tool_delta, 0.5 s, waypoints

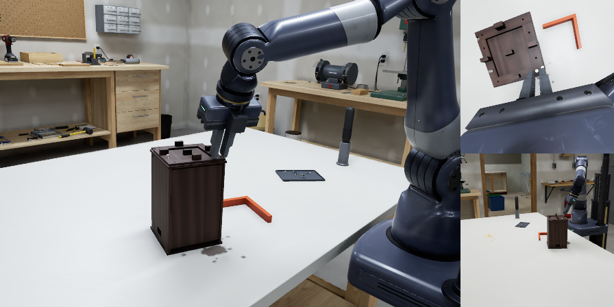R -10 218 742, -17 92 35, 89 -1 46, 12. Base. Camera 436, 2 29 96, 100 -6 0

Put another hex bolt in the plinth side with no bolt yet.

R505500487 B500500500
